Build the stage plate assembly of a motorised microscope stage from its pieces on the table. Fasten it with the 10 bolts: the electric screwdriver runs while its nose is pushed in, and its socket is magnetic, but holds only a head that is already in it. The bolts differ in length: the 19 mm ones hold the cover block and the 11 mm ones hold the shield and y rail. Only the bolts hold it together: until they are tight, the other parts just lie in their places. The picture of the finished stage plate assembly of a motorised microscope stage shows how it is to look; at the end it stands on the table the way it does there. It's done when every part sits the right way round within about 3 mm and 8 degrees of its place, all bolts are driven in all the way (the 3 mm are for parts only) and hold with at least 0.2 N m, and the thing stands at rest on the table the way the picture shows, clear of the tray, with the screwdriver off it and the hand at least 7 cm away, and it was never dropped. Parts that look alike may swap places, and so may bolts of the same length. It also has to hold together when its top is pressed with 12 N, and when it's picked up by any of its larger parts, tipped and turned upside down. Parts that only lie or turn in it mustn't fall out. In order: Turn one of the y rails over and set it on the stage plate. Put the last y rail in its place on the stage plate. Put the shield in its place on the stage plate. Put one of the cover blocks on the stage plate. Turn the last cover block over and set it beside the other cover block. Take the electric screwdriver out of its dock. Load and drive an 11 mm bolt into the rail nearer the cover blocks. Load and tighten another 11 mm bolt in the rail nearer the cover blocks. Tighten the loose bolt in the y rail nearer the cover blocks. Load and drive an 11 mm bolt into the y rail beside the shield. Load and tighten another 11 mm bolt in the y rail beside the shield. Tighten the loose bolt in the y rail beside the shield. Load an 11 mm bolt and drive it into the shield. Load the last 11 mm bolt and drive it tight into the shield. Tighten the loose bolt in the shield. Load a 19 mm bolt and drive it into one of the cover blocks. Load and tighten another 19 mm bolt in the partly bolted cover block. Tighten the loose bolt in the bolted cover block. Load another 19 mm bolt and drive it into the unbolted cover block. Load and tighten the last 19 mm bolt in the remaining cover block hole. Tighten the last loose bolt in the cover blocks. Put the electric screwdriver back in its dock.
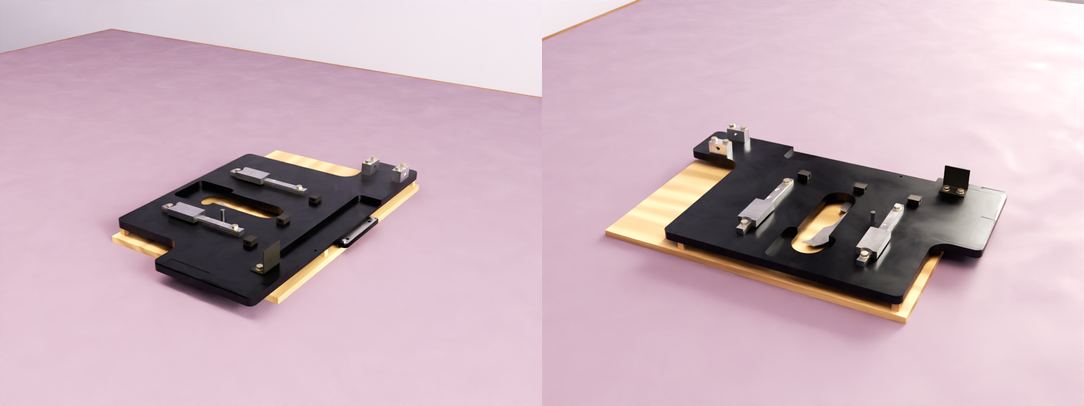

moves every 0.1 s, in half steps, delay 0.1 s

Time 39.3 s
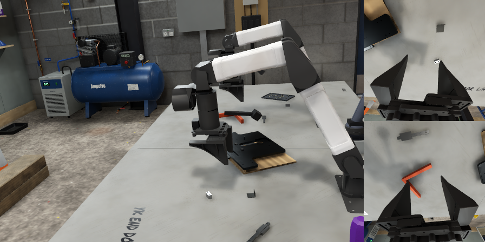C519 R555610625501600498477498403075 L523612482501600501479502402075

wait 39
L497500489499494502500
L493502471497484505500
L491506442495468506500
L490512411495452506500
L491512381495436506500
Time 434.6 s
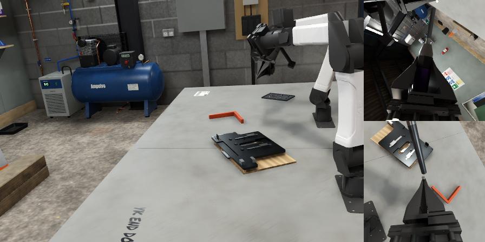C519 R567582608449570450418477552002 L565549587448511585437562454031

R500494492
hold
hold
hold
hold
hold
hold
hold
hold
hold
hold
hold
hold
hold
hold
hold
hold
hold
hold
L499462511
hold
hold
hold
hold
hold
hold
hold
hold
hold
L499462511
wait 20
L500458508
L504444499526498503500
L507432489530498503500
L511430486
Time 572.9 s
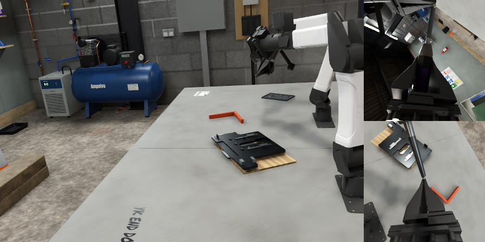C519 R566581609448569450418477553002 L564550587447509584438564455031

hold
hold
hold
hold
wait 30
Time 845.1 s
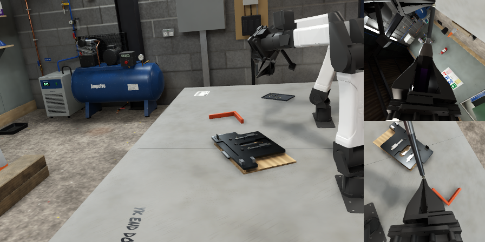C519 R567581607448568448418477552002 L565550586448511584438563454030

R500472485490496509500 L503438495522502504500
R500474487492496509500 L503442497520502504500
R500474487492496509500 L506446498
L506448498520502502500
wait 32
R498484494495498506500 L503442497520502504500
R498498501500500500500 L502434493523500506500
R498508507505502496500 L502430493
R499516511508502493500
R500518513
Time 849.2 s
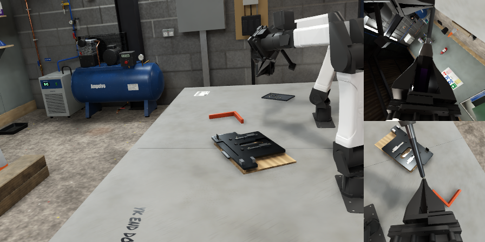C519 R567580606447566446418477552002 L565550586448511585438563454030

R500518513508502493500
hold
hold
hold
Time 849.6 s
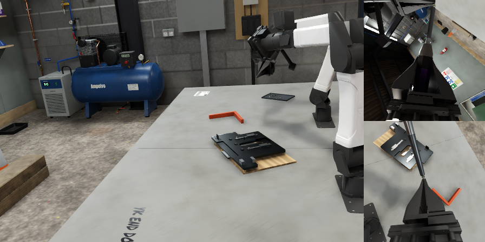C519 R567581607448568448418477552002 L565550586448511584438563454030

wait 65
R499506502501500498500
R498496492498498501500
R498490486494498502500
R498488486
hold
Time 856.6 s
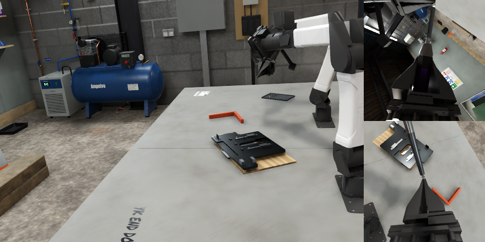C519 R567581607448568448418477552002 L565550586448511584438563454030

hold
hold
R498490492495500504500
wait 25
R500488492
R499486490495498506500
R500480487494496508500
R500478485492496509500
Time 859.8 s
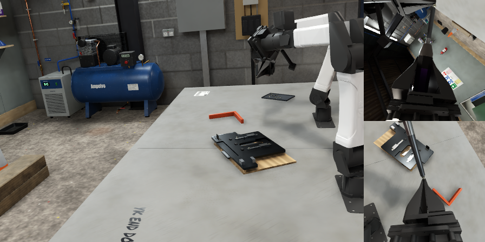C519 R567581606449568448417478552002 L565550586448511584438563454030

R500476485492496509500
R500476485492496509500 L503434497
R500476485492496509500 L504438499520502504500
R500476485 L504442499
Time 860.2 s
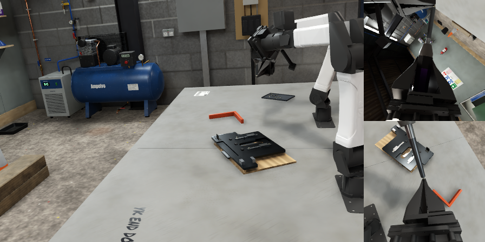C519 R567580606448566446417478552002 L565550586448511585438563454030

L504446501
R500474485493496511500 L504446501518502503500
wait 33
R500472485491496511500 L506456500516502504500
R501464481488494514500 L512478505509504502500
R501440468479490521500 L521522508497510497500
R507400446462482534500 L542600515474518489500
R509388439457480538500 L546622515467520487500
R504430459473488527500 L523554514488512493500
R502466480488494514500 L505494511506504500500
R502480487494496508500 L500468508513502502500
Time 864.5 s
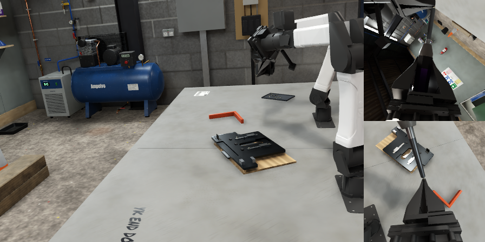C519 R567580605448565445417478552001 L566551586449511585438563454030

R503486489495498506500 L500456506516502504500
R505486488495496506500 L504456507
R504486486
hold
R504486486
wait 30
R504494493499498502500 L504448505518502503500
R502504501502500499500 L501436502522500504500
R502514506505502496500 L500432500523500506500
R501520510508502493500
R501522510
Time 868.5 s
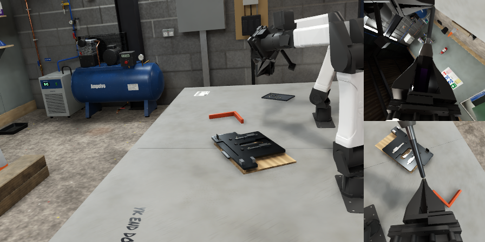C519 R567580606448566446418477552002 L565551586448511584438563454030

R500522508508502493500
hold
hold
hold
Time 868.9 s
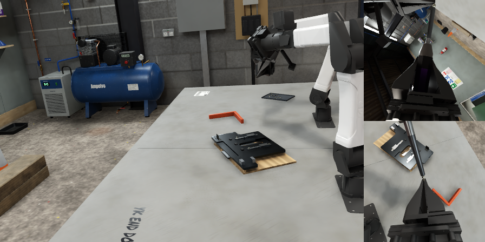C519 R567581607448568448418478552002 L564550586447511584438563454030

R501512504
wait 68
R499508502
R498498501498502501500
R498490499493502504500
R497488497
hold
hold
hold
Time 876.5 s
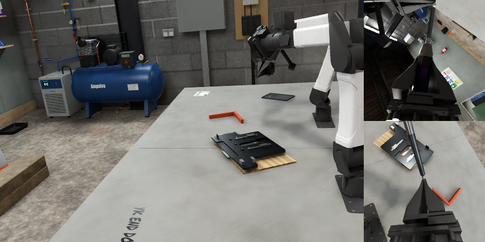C519 R567581607448568448418478553002 L565550586447511584438563454030

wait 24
R498486494495500506500 L502432499
R499482490494498508500 L499432498525500505500
R498478486492496509500
R498476486492496509500
R500474485492496509500 L502434499523500506500
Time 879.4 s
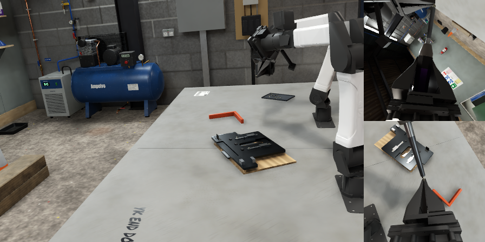C519 R567580606448567447418478553002 L564550586447510584438563453030

R500474485492496509500 L504438501522502504500
L504444501520502504500
R498476488 L505448503518502503500
L505450503
hold
hold
hold
R498476488
hold
hold
hold
hold
hold
hold
hold
R498476488492496509500
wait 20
R500474485 L505452503
R499466482489494512500 L508470506513504500500
R501452475484492517500 L516500512504508499500
R504414457469486530500 L533570511481514491500
R509376441456478540500 L548632508462522486500
R507404454466484531500 L533580505478516490500
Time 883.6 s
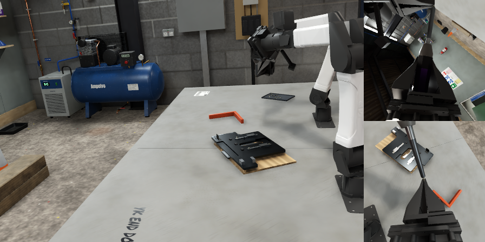C519 R567580606448565445418478552002 L565551586448511585438563454030

R502450479484492517500 L508500500501506498500
R501470489491496511500 L501466496511502501500
R500482494496498507505 L499450496516502504500
R500484494 L501450498516502504500
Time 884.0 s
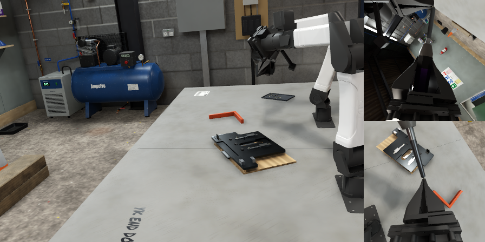C519 R567579605448564444418478552001 L565551586448511585438563454030

L504452499516502504500
hold
hold
L504452499
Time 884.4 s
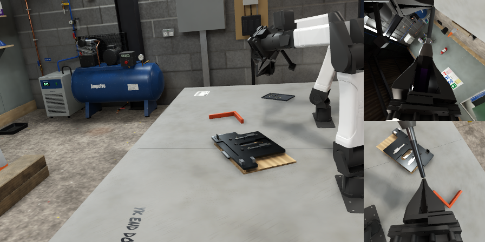C519 R567579606447565445418478552002 L565551585448511585438563454030

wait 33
R501490496497498505500 L503444497518502503500
R501500502502500501500 L503430495522500504500
R502510508506500498500 L500424494523500506500
R503518511509502495500
R504520513508502493500
hold
R503518511
hold
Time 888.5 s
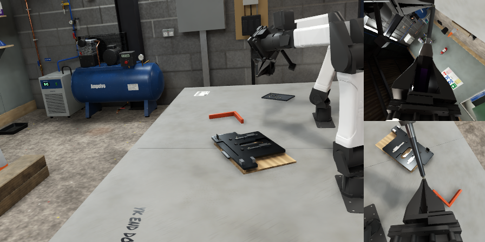C519 R567580607448566447418478552002 L564550585447511584438563453030

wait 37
L503426495
hold
hold
hold
hold
hold
hold
hold
hold
hold
hold
hold
hold
hold
hold
hold
hold
hold
hold
hold
hold
hold
hold
hold
hold
hold
hold
hold
hold
hold
hold
hold
hold
hold
hold
hold
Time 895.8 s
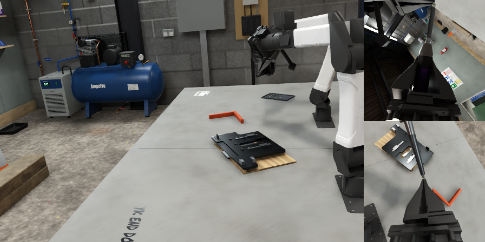C519 R567581607448567447418478553002 L564550585447510584438563454030

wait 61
L502422491
R502506501501500498500 L502400479525502507500
R502502506 L500378465526502509500
R507496523503502497500 L500366450
R510494547505506494500 L499354440
R506504582507518488500 L500348437528502510500
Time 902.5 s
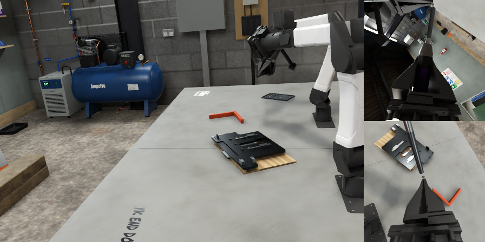C519 R567581608448567447418478553002 L564550584448512584438563453030

R499516613511528482500 L504354443
R496536639516534476500 L507372454
R499550657520538471500 L508394464
R508558667522540468500
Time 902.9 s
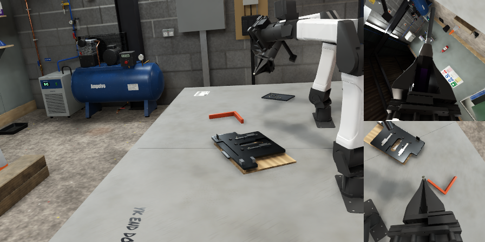C519 R567582622445572456425481563002 L563540578447508584438564455030

R520558670521542466500
R532558668521542465500
R541558665518542463500
R550558660516542464500
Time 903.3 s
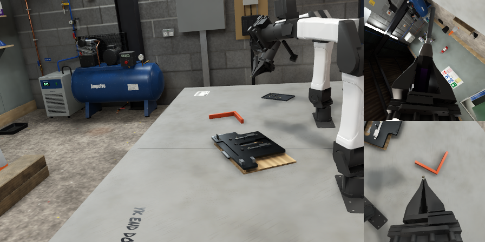C519 R569589645449581472437487576002 L563541578448510585438564454030

R560558657514544462500
R570560655514544462500 L504410480
R578562654512544463500
R587564651512544463500
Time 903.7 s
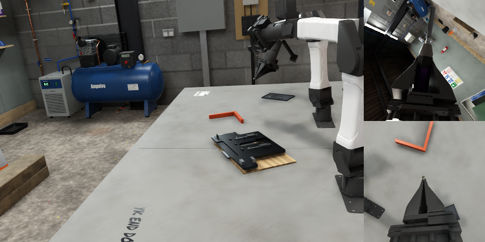C519 R576597665458589484451492587002 L563541578448510585438564454030

R597564648510544464500
R603562642509542462500
R609558634507542462500
R617558624507540462500
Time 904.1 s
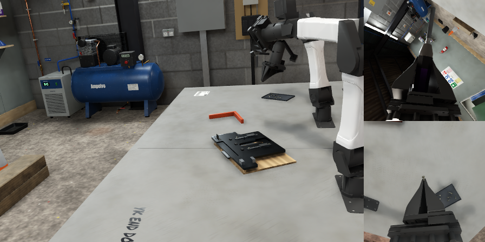C519 R589605683470595493468497595002 L563541578448510585438564454030

R624560615506540463500
R634562604504540463500
R636562597502540466500
R632562585503538468500
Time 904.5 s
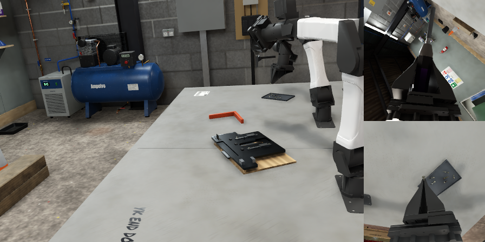C519 R605612697484599498485500599002 L563541578448510585438564454030

R622564572501532470500
R596578548499524475500
R569588527496518480500
R543588516
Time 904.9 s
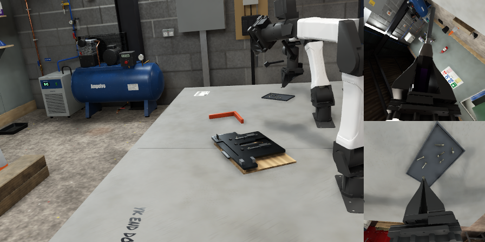C519 R621621705495600498500502600002 L563541578448510585438564454030

R525584507
R515572502496504495500
R510556505
hold
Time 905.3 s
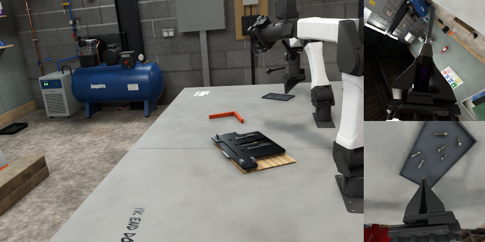C519 R624630705499600496502504600002 L563541578448510585438564454030

R510530505
hold
hold
hold
